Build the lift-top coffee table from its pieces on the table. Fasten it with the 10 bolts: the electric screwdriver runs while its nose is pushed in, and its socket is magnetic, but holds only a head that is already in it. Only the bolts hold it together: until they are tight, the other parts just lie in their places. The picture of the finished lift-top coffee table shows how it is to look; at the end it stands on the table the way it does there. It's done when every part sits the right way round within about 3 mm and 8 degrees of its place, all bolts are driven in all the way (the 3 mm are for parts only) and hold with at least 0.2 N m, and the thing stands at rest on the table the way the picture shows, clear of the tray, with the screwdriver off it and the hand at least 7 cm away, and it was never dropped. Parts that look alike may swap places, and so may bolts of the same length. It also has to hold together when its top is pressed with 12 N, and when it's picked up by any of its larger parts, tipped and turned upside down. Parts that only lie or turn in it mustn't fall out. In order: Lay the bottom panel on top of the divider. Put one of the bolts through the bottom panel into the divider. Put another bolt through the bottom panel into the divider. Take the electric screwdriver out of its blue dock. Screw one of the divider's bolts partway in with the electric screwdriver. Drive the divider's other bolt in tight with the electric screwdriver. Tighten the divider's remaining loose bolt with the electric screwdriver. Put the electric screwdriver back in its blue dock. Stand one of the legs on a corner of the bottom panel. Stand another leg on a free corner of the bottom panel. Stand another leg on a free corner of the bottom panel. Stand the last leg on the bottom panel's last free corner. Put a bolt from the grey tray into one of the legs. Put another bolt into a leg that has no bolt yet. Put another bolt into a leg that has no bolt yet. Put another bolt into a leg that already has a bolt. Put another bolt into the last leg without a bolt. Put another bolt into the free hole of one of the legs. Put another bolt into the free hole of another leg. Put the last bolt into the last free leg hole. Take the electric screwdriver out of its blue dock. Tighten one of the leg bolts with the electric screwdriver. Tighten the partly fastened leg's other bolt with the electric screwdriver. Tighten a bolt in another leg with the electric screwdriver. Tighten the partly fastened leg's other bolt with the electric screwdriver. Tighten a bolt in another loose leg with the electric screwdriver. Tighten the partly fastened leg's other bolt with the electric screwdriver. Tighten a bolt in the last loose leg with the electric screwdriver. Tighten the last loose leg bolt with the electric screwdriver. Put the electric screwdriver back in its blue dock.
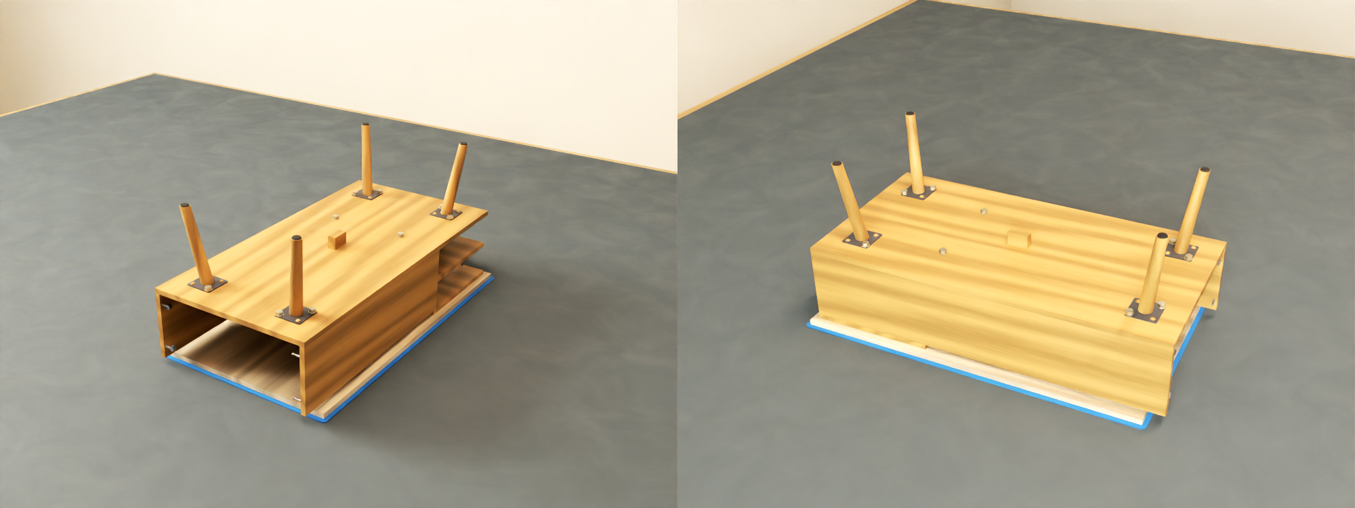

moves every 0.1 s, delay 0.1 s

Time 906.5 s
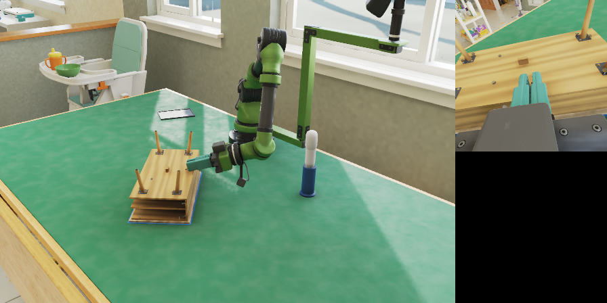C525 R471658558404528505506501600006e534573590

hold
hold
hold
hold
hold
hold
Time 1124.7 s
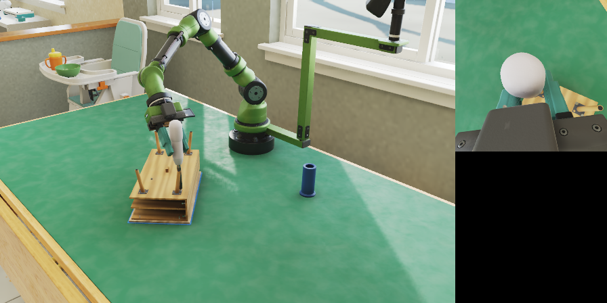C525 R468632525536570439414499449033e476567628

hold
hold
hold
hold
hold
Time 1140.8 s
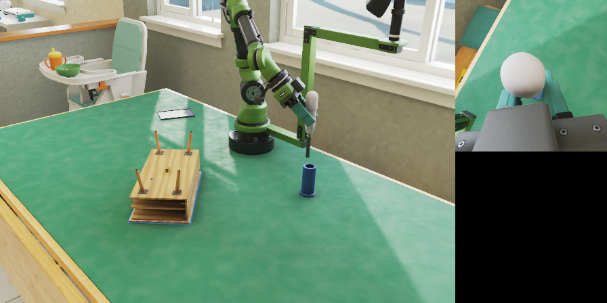C525 R562624555566572479471498404033e507551636

R503539501
R501542501
R499538500
R498530500
R498520500
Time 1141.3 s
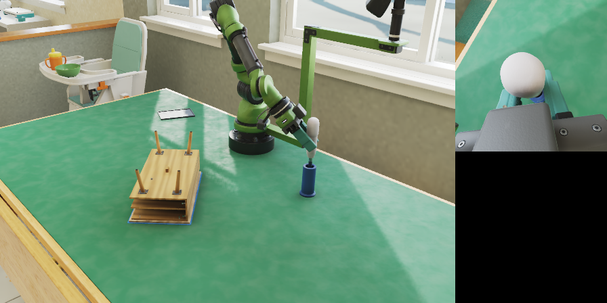C525 R563644556566572479471498404033e496557623

R499512500
R500507500
R500504499
hold
hold
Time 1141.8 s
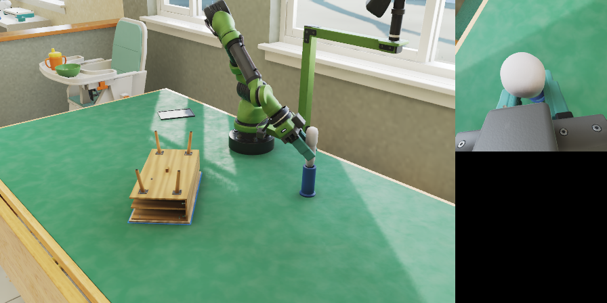C525 R563648555566572479471498404033e494559620

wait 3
R499500500
R499501500
R499503500
R500504501
R500504500
R500504500
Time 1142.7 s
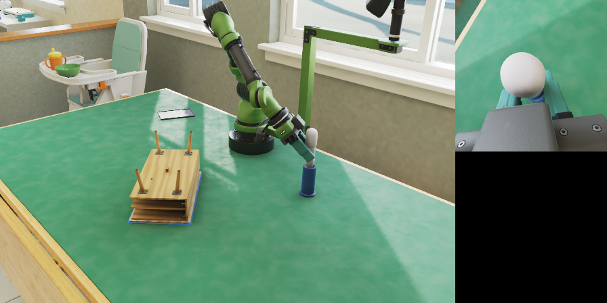C525 R563650555566572479471498404033e493560619

R500504500500500500529
hold
hold
hold
hold
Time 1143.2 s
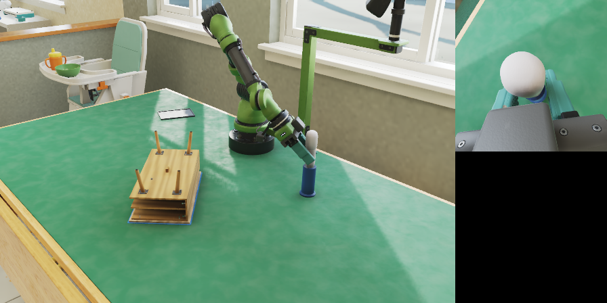C525 R563651555566572478471498404056e492560618

hold
R500500500
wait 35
R499500500
R497499501
R492496503
R486492505
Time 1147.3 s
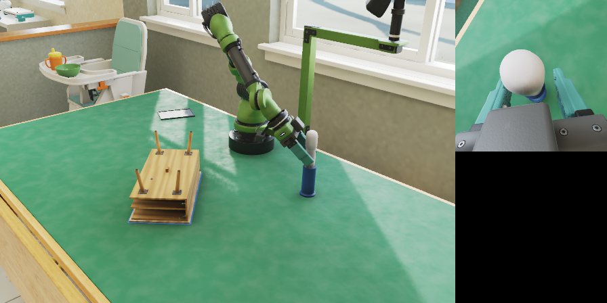C525 R562651556566572479471498404062e492560620

R480489507
R475487508
R474487509e504492525
R479490507
R486494505
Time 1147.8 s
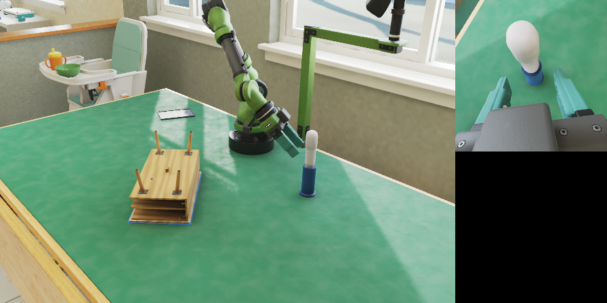C525 R550644560566572478471498404062e493556632

R491497503
R495498502
hold
hold
hold
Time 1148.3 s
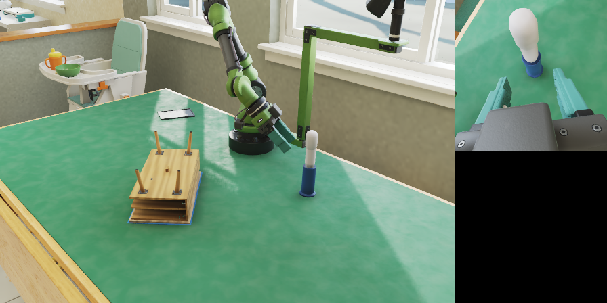C525 R547643561566572479471498404062e493556634

hold
hold
hold
hold
hold
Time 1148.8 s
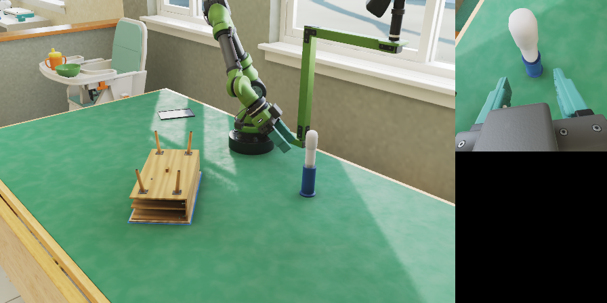C525 R546643561566572479471498404062e493556634

hold
hold
hold
hold
hold
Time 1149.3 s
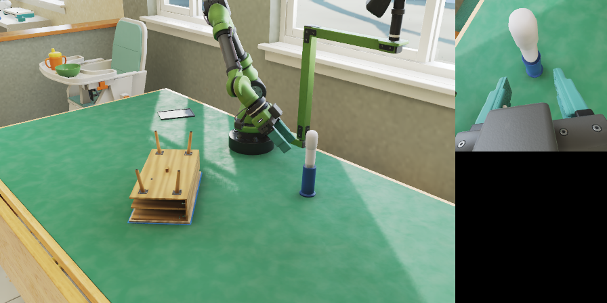C525 R546643561566572479471498404062e493556634

done
